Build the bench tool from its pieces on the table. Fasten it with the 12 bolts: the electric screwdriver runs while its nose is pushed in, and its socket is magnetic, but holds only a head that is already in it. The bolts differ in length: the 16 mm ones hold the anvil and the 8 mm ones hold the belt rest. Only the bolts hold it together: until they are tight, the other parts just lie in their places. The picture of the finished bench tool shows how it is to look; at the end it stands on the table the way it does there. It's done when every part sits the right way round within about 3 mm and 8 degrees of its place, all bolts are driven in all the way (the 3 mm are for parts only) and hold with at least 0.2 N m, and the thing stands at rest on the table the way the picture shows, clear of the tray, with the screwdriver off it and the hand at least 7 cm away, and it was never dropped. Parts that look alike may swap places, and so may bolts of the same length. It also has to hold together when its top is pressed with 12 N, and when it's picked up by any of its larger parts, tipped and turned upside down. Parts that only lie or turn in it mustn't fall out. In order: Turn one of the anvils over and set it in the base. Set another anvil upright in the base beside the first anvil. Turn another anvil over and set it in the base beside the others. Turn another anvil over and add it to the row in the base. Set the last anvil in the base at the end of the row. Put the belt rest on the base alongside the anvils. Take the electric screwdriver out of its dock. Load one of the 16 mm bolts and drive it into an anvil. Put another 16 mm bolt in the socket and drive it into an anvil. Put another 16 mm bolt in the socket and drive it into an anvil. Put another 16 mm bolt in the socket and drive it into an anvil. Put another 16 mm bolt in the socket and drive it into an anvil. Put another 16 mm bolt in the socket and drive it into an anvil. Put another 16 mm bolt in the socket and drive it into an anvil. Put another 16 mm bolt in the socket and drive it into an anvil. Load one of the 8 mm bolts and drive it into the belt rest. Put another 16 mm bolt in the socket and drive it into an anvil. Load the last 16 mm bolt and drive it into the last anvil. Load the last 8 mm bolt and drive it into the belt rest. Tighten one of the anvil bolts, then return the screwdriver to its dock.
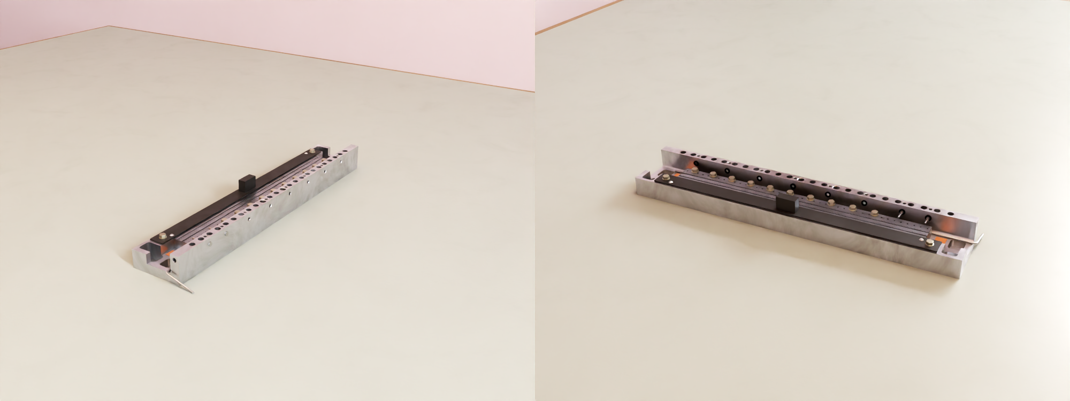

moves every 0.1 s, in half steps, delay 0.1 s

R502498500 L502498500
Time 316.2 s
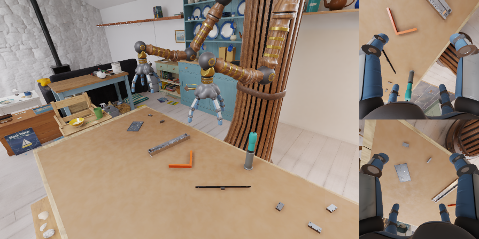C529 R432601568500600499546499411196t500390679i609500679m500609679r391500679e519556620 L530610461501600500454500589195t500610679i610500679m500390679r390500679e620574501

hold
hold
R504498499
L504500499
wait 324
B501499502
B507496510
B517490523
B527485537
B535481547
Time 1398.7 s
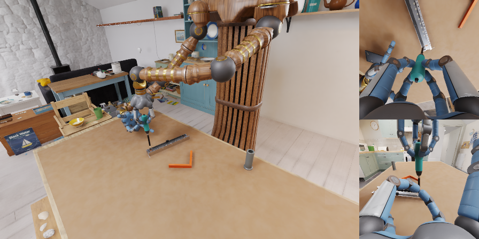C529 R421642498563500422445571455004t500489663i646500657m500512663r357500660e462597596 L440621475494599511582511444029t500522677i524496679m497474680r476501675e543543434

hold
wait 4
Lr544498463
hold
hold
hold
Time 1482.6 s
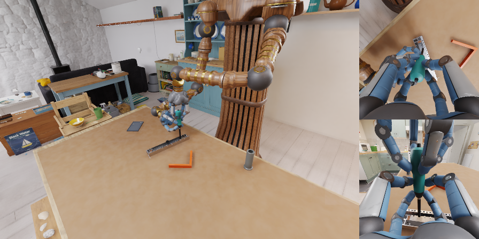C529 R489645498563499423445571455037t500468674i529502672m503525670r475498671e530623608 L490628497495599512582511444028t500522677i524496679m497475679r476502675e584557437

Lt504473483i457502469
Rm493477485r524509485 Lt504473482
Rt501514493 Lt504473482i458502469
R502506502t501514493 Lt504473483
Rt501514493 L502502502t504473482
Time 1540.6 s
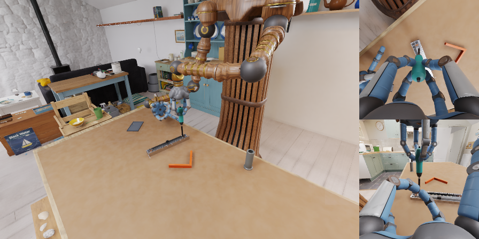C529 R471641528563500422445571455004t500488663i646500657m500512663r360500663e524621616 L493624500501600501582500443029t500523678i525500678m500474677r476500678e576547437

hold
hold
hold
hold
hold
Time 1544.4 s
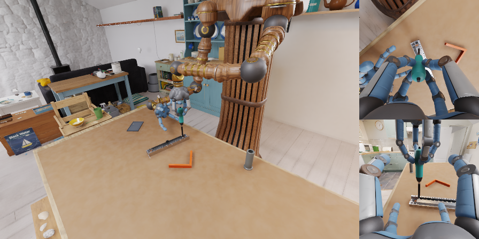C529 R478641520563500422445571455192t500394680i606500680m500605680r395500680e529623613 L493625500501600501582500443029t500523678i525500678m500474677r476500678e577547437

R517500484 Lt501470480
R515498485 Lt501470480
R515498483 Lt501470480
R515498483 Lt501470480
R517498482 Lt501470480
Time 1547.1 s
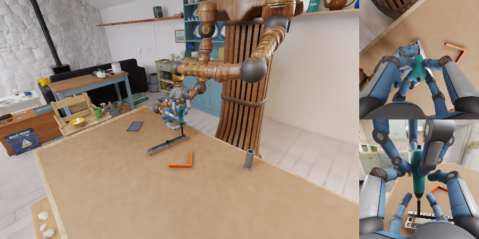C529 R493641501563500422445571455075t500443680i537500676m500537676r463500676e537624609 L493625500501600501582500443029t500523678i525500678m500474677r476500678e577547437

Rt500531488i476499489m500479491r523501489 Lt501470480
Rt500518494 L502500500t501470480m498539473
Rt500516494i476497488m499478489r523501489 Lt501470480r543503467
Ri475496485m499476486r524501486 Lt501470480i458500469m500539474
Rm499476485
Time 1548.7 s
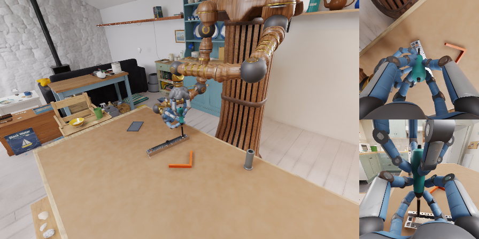C529 R492641501563500422445571455037t500469673i527503672m501525671r473499671e537624609 L493625500501600501582500443029t500523678i525500678m499474677r476501678e577547438

R504506499t500515493 L502500502
R504506499 L502500502
R504506499 L502500502
R504506499i475497484r524504485 L502502500
R504506499 L502502500
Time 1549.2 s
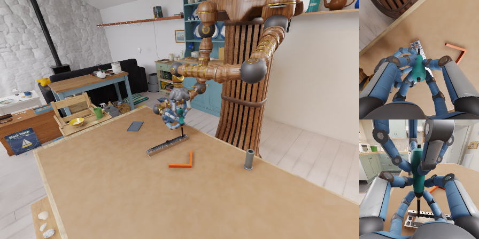C529 R492643501563499422445571455037t500468674i527503672m501525671r474499671e537624609 L494626500501600501582500443029t500523678i525500678m500474677r476501678e577548438

R504506499m497476484 L502504502m500539474
R504506499r523505486 L500504502
hold
R504504499 L502502500
hold
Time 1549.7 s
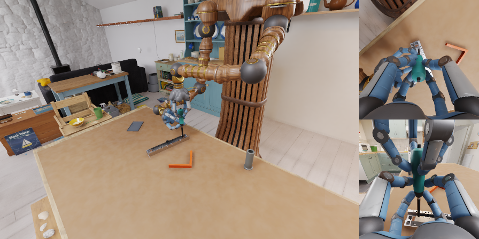C529 R492644501563499422445571455037t500468674i527503672m502525671r474499671e536624609 L493627500500600501582500443029t500523678i525500678m500474677r476501678e577549438

R504504499m496476484
R504506499 L502502502
Rr523506486
hold
R504504499502500502500 L500502500
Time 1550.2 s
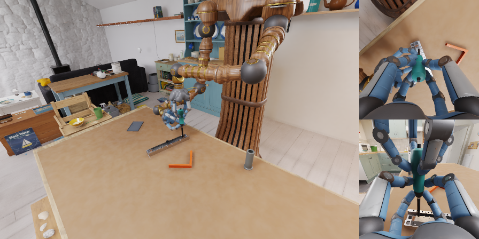C529 R492644501563499422445571455037t500468674i527503672m502524671r474498671e536624609 L494627500500600501582500443029t500523678i525500678m500474677r476500678e577549438

hold
R504506499 L502502500
Lm501539474
Rm495476484r523507486 L502502502
hold
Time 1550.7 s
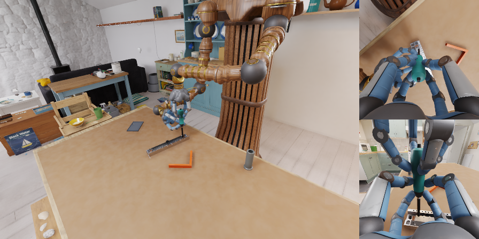C529 R492644501563499422445571455037t500468674i527503672m502524671r474498671e536624609 L494628500500600501582500443029t500523678i525500678m500474677r476500678e577549438

L502504500
R504506499
Rt500515493
Rr523508486 Lm500539474
hold
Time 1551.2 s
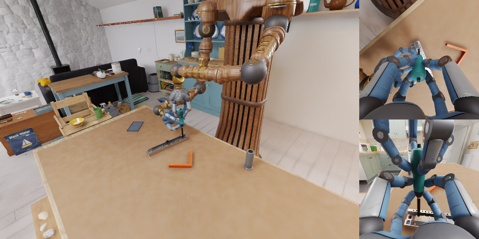C529 R493645501563499422445571455037t500468674i527503672m502524671r474498671e536624609 L494628500500600501582500443029t500523678i525500678m500474677r476500678e577549438

Rm494476483
R504506499 L500502502
hold
L502504502
hold
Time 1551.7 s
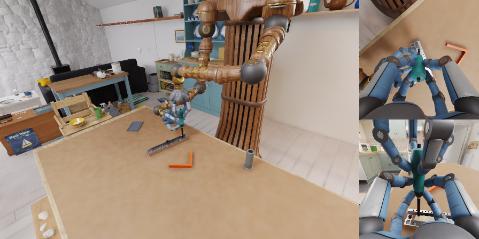C529 R492645501563499422445571455037t500468674i527503672m502524671r474498671e536624609 L494628500500600501582500443029t500523678i525500678m500474677r476500678e577549438

Rr523509486
hold
R504506499m493475483
hold
hold
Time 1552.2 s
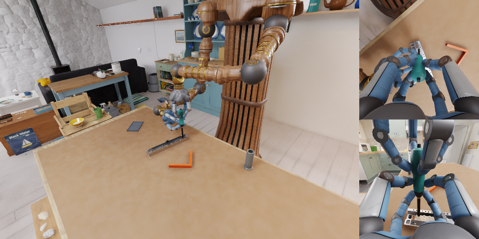C529 R493645501563499422445571455037t500468674i527503672m502524671r474498671e536624609 L494628500500600501582500443029t500523678i525500678m500474677r476500678e577550438

Rt501514493
R504506499 L500504500
Rr523510486
Ri475496484 L502502500r543502468
Rm492475482
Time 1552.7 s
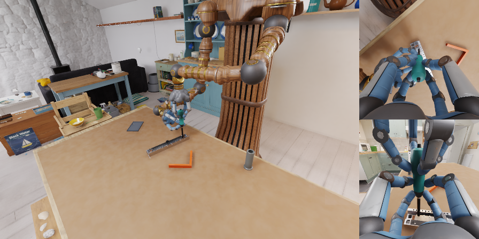C529 R492645501563499422445571455037t500468674i527503672m502524671r474498672e536624609 L493628500500600501582500443029t500523678i525500678m500474677r476500678e577550438

R504506499
Rt501514493 L502502500
Rt501514493 L502504502
Rt501514493
R504506499t501514493
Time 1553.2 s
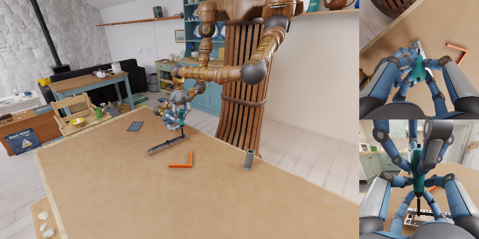C529 R492645501563499422445571455037t500468674i527503672m502524671r474498672e536624609 L494629500500600501582500443029t500523678i525500678m500474677r476500678e577550438

Rt501514493
Rt501514493r523511485
R504506499t501513494
Rt501513494m491474481r522511486 L502504500
R504506499t501513494
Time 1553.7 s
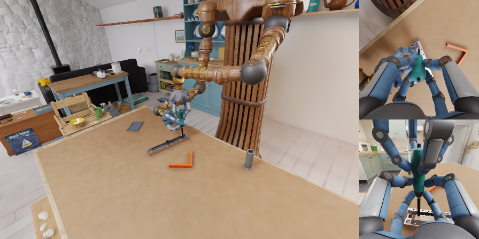C529 R493646501563499422445571455036t500468674i527503672m502524671r474498671e535624609 L494629500500600501582500443029t500523678i525500678m500474677r476501678e577550438

Rt501513494
R504508499t501513494 Li458501469
Rt501513494
Rt501513494r522512486
Rt501513494
Rt501513494m490475482
Rt501513493m490475481
Rt501513494e511502473 Le568830704
Rt501513494
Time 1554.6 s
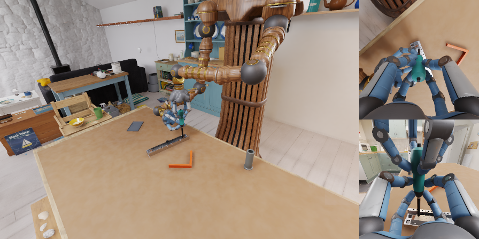C529 R493646501563499422445570455037t500468674i527503672m502524670r474498671e536624609 L494629500500600501582500443029t500523678i525500678m500474677r476500678e577550438

Rt500517490i477497487m498480488r522502486 Li458499470m501541470r543499468
Rt500517491i478497488r522503487
Rm498481489
hold
Ri477497487m497481488r520503488
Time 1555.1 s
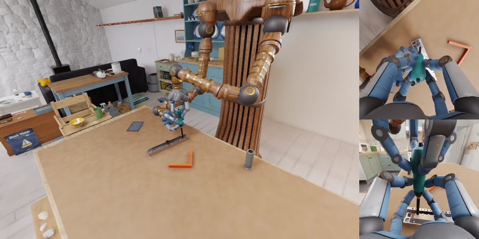C529 R492646501563499422445570455035t500469673i527503671m503523670r475497671e537624606 L492629501500600501581500442029t500523678i524500678m499474678r476501678e584588461

Ri475497485m495480487 Li459501470r543497468
Rm494480487
Lm502540471
Rm494481488
Ri475497485
Rr518503489
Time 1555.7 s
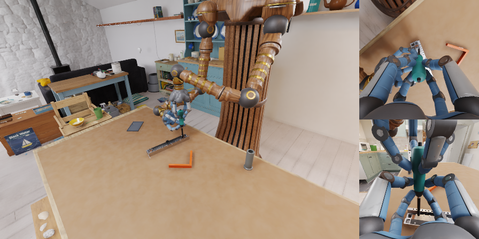C529 R493646501563500422445570455034t500470673i527503672m504523670r476497670e538624606 L493629500500600501582500443029t500523678i524500678m498475677r476502678e586591464

hold
hold
Li459500470
Ri475497484
Rm493481487
hold
Rr518504490 Lr543499468
Rm493481488
hold
hold
Li459499470
hold
Ri474497484m492481488
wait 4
Rr517504490
Ri474497483
Lm501540471
Rt501515491m491481487
Rt500509496i485498492m496489494r510502495 L502502500
Rt500501500i498500500m500499500r501500500
Rt500499500i501500500m500501500r499500500
Rt500499499i501500500m500502500r498500500
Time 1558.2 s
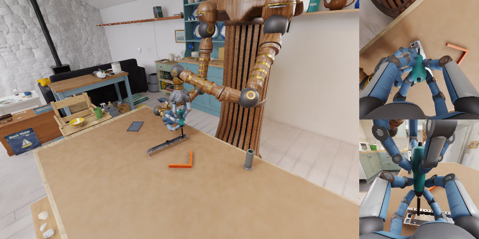C529 R492646501563500422445570455035t500469674i528503672m504523671r476496671e537624606 L493629500500600501582500443029t500523678i524500678m498475677r476502678e585591464

Rt500499499i501500499m499502500r497501500
Rt500498500i501500500m499503501
Rt500497500i502500500m499504501r497500501
Rt500498500
Rt500501500m500501500
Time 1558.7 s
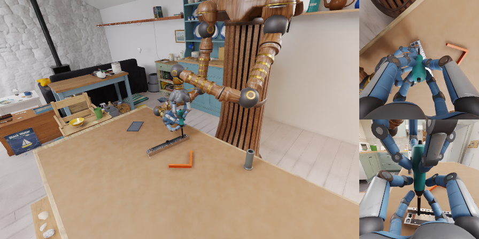C529 R493647501563500422445571456042t500465674i531504672m504526671r473497671e538624606 L493629500500600501582500443029t500523678i524500678m499475677r476501678e585591464

Ri501500500r499500500 Lr543500468
Li459498470
Lm500540471
R498498502t500499500m500501500r499500500
R494498509
R488500521t500494501i506499502m499509502r492501502
R478500533t500491503i510498504m498514505r487502505
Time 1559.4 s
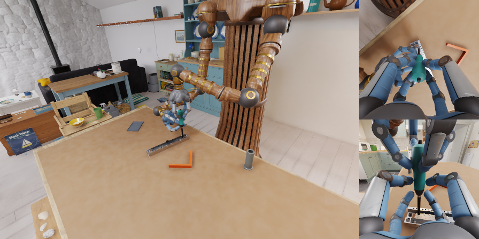C529 R492647501563500422445571456043t500466674i533504672m504528671r471496671e537624606 L493628500500600501582500443029t500523678i524500678m499475677r476501678e585591464

R466500544t500489504i513497505m497516506r485503506
R457500556t500490503i512498504m497514505r486502505
R455500559t500492502i510498503m498511503r489502503
R458498552t500493501i508499501m499508501r491501501
R466496544m499506501
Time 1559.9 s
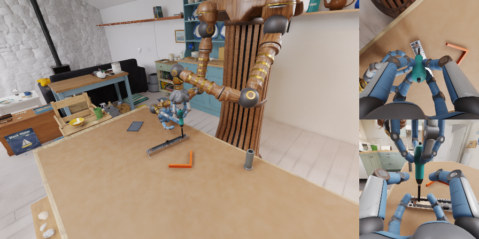C529 R483647513562500422445571456075t500452678i547501678m501546678r454499678e533623606 L493628500500600501582500443029t500523678i524500678m499475677r476501678e585591464

R475498534t500496500i504500500m500504500r496500500
R484500522m500503500
R494498509
R500498502
hold
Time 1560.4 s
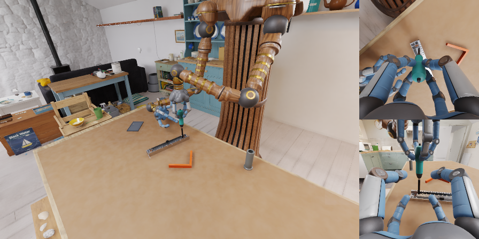C529 R475647522563500422445571456090t500445678i554500678m500554679r446500678e528622607 L493628500500600501582500443029t500523678i524500678m499475677r476501678e585591464

Rr499500500
hold
hold
Li459498470r543501467
hold
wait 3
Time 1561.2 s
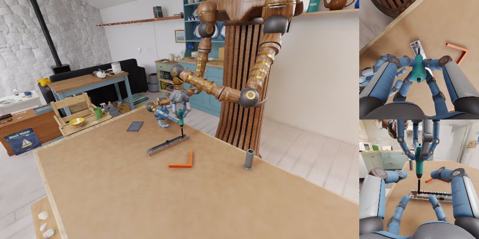C529 R475647522563500422445571456090t500445678i554500678m500555679r445500678e528622607 L493628500500600501582500443029t500523678i524500678m498475677r476502678e585591464

hold
hold
Lm500540472
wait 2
Li459498470r544500467
hold
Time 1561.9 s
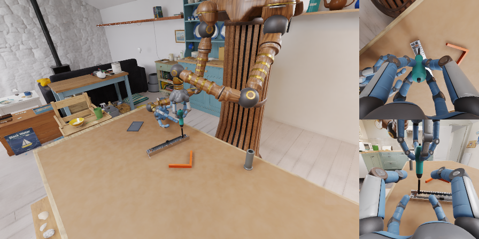C529 R475647522563500422445571456090t500445678i554500678m500555679r445500678e528622607 L493628500500600501582500443029t500523678i524500677m498474677r476502678e585591464

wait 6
Rt500496501i507500502m500504501r494500502
Rt500482505i528500505m500518504r472500504
Rt500468505i564500496m500537504r437500496
Rt500455500i574500483m500544500r426500483
Rt500466496i559500476m500537496r441500477
Rt500478495r469500482
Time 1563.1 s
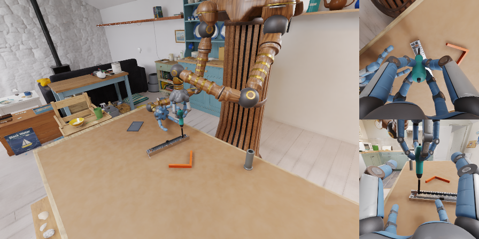C529 R475647522563500422445571456173t500404683i624500673m500595683r377500673e528622607 L493628500500600501582500443029t500523678i524500677m498474677r476502678e585591464

Rt500490497i515500489r486500489
Rr494500495
Rt500499500
Rt500502500
Rt500502500
hold
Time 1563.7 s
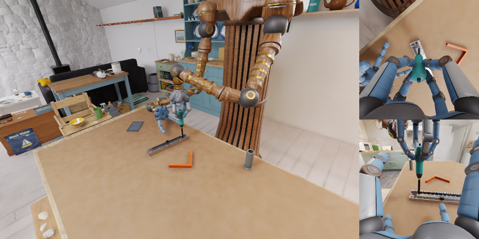C529 R475647522563500422445571456196t500391679i646500657m500609679r354500658e528622607 L493628500500600501582500443029t500523678i524500677m498474677r476502678e585591464

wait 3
Rt500501500
R497500503504500501500t500506500m500495500 L504500501
R488498509509500502500 L504492501e496486489
R476498513515502505500t500510500m500490499 L504484499e492478479
R467500517522502506500t500504500m500496499 L504478499e489474478
R460498523524502507500t500507500m500493500 L504458501e484462471
R454496526526502509500t500507500m500495500 L504442501e478440456
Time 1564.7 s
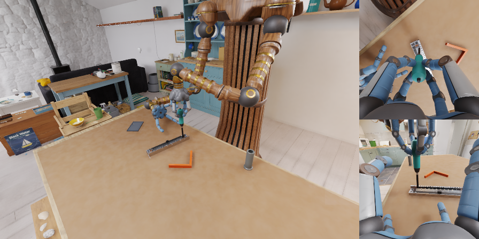C529 R470648525562510422443574464180t500401679i646500657m500600679r354500658e526622607 L493626500500600501582500443029t500523678i524500678m498474678r476502678e584588460

R452496526531502510500t500508500m500489500 L502426502e470418445
R452496526531502510500t500507500m500488500 L498412502e463396440
R452498526531504510500t500506500m500488500 L486406509e452376447
R452502526531504510500t500506500m500489500e461488508 L471406516e442364459
R454502526529504510500t500506500m500488500 L459406519e439380484
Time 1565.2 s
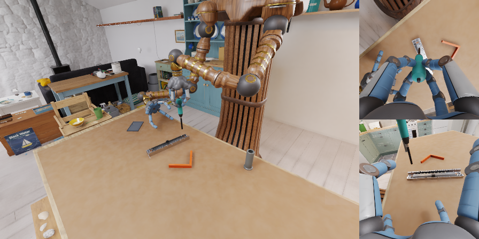C529 R456649532558536427436576486155t500412679i646500657m500586679r354500658e517619607 L492606501500600500582500443029t500523678i524500678m498474678r476502678e576564447

R453500528529506512500t500507500m500490500e464488512 L451408521e440406507
R455498528529506512500t500507500m500488500 L450410523e442394508
R454500526529508510500t500508500m500495500 L454412522e450370505
R454500524529508510500t500508500m500492500 L455410520e455358511
R454500524529508512500t500508500e466484505 L453410520e458382525
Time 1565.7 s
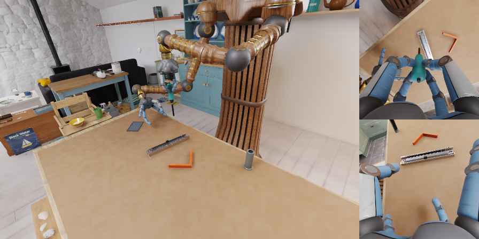C529 R442651540550560437429570510128t500422679i646500657m500570679r354500658e509616609 L479583507501600500582499443029t500523678i524500678m498474678r476502678e560532445

R454500526529508512500t500508500m500490500 L454414524
R454500526529510512500t500511500m500488500 L460424525e462450541
R454500524528510515500t500512500m500488500e473486500 L466432522
R456500524528510515500t500512500m500488500 L471444516e473466534
R458502523527510513500t500512500m500488498 L480458512
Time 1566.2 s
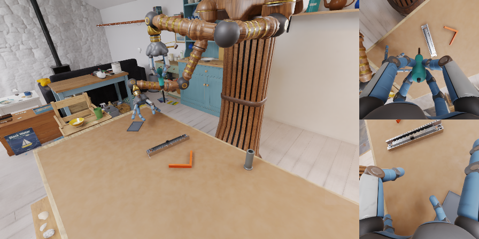C529 R428652548537580452424556533099t500438679i646500657m500557679r354500658e501611610 L466562513501600501582500443029t500523678i524500678m498474678r476502678e550510454

R452496524526510515500t500512500m500488494 L486462509e486464521
R456500526526510515500t500512495m500489490e477482499 L493480506
R456498526526512515500t500512490 L500488502
R454500526526512517500t500511488m500491490
R456504526526512517500t500512489m500494493
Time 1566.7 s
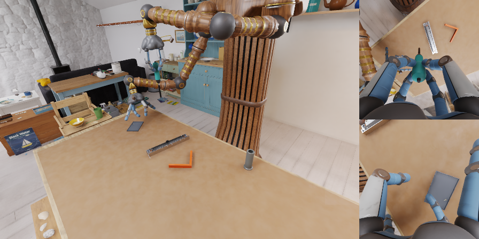C529 R414653555523593471423536553062t500458674i646500657m500539670r354500658e495609610 L462554515501600501582500443029t500523678i524500678m498474678r476502678e547503458

R454502524526512517500t500511493m500491495
R452502524524512517500m500489499
R454504524525512519500m500488499
R454502522525512519500t500502500m500488500
R457510519522512518500t500503500m500487499
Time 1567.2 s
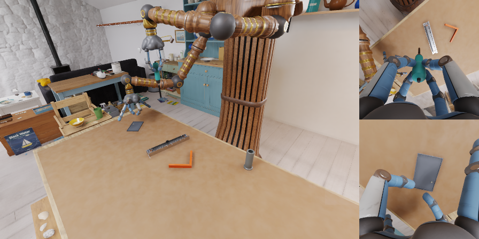C529 R400655563506599492427510567033t500472663i646500657m500525663r354500658e490606609 L462555515501600501582500443029t500523678i524500678m498474678r476502678e547504458

R461520520520510516500t500504500m500495500
R475532516515506511500t500505500m500494499
R491542508506504507500t500509500m500497500e498498500
R502544502t500504500m500499499
R505534503500500502500t500505496i498500502m500490494r502500502
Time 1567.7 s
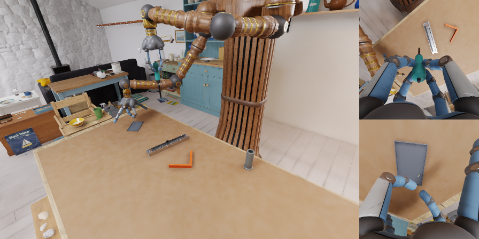C529 R390662568495600507432492573015t500479663i646500657m500514663r354500658e488605608 L462555515501600501582500443029t500523678i524500678m498474678r476502678e547504458

R504518499t500511491i495500505m500480485r506500505
R504506499t500516487i492500507m500474477r508500506
Rt500514490i492500507r508500506
Rt500511493i492500506m500485486r508500506
Rt500508495i491500506m500487489r508500506
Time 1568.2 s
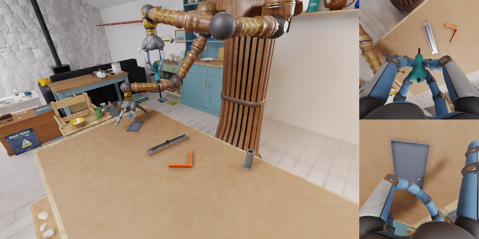C529 R390667568494600507432491573000t500488657i639500664m500503656r362500664e489605608 L462555515501600501582500443029t500523678i524500678m498474678r476502678e547504458

Rt500506496i492500505m500489491r508500505
Rt500505497i492500505m500492493r508500505 Lr544499466
Rt500504498i492500505m500494495r508500505e487492515
Rt500503499i492500505m500495496r508500505e480488529
Rt500502499i494500503m500496497r507500504e478484531
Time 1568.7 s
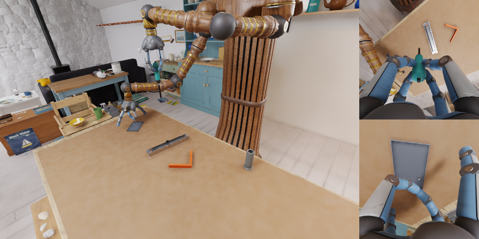C529 R390667568494600507432491573000t500488658i626500672m500503657r374500672e488605610 L462555515501600501582500443029t500523678i524500678m498474678r476502678e547504458

Rt500502499m500497498e478482529 Lr544500466
Rt500502499i498500501m500498498e476482530
Rt500501500i497500501m500499499r502500501e476480530
Rt500500504i526500482m500509506r476500483e476478530
Ri524500484e474474530
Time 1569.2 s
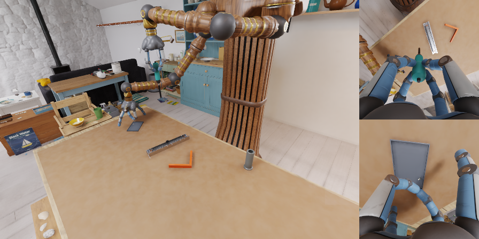C529 R390668568494600507432491573000t500488659i620500676m500504657r381500676e484602618 L462555515501600501582500443029t500523678i524500678m498474678r476502678e547504458

Ri520500486e473474528
Ri507500494r491500493e471472529
Re471470527
Ri502500498r497500498e471468527
Re469464525
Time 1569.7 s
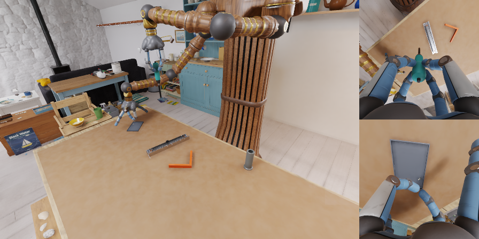C529 R390667568494600507432490573005t500488663i645500659m500512663r355500658e478596627 L462555515501600501582500443029t500523678i524500678m498474678r476502678e547504458

Re468462523
Re472464520
hold
hold
hold
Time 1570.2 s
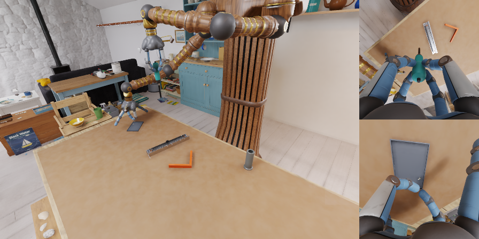C529 R390667568494600507432491573005t500488663i646500657m500512663r354500657e472588634 L462555515501600501582500443029t500523678i524500678m498474678r476502678e547504458

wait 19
Li459498471
hold
hold
hold
hold
hold
hold
hold
hold
hold
hold
hold
hold
hold
hold
R504500499
R504516499
